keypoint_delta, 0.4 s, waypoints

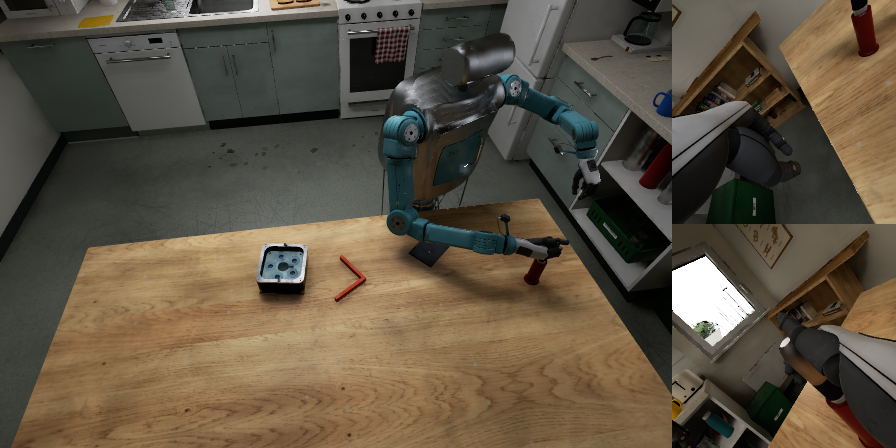R 665 970 787, 84 11 53, 53 0 -85, 0, tips 67 96 78, 22 51 91, 5 49 92. L 854 1003 1021, 0 100 -1, -30 1 95, 4, tips 15 -33 124, 15 -61 126, 7 -44 74. Base. Camera 1902, -2 75 67, 100 3 0

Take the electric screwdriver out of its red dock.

R499502497500494501500494501t497500502i500497495m500497494 L500500500498500504501500496t500501500i500500500m500500500 B500500500
